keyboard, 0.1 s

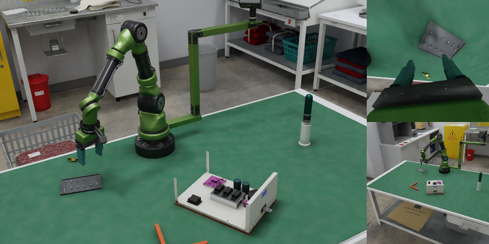R -376 801 1304, -16 98 13, -63 0 -77, 70. Camera 905, -2 46 89, 100 4 0

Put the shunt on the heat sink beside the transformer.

> a8 f1 w7 e4
